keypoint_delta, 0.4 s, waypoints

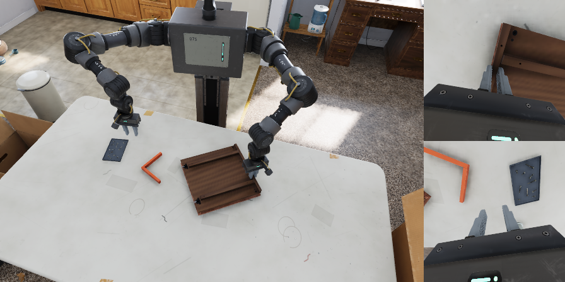R -386 1015 911, 0 100 0, -99 0 14, 35. L 208 1112 730, 0 100 0, -94 0 -34, 12. Base. Camera 1166, 1 76 65, 100 -1 0

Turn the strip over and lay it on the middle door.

R500500500 L500508500512501504489501496 B500500500
